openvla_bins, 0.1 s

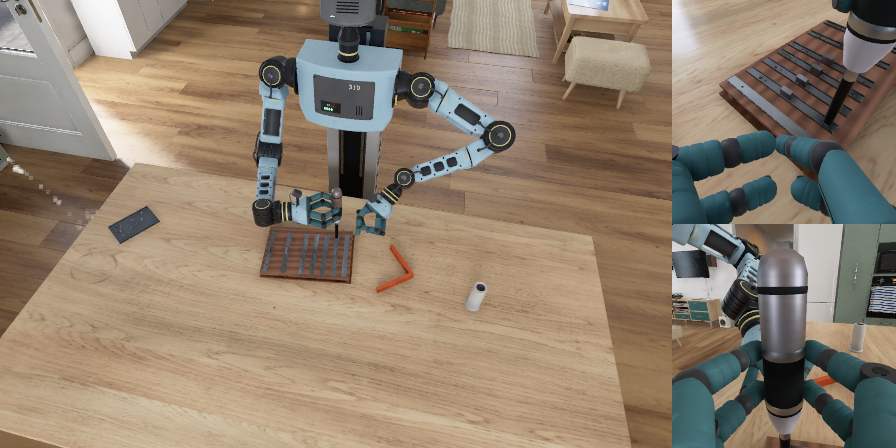R -2 -46 1329, 100 -5 3, 6 77 -64, 26, tips 18 -21 131, 19 21 130, -19 21 130, -19 -21 130. L 76 24 1398, -64 76 13, -62 -61 50, 0, tips 1 0 132, 19 -13 105, -19 -13 106, -19 13 106. Base. Camera 1166, -1 -64 -77

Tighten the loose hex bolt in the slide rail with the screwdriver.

128 129 129 128 128 128 24 128 128 128 128 128 128 128 128 128 128 128 128 128 128 128 128 128 128 0 128 128 128 128 128 128 128 128 128 128 128 128 128 128 128
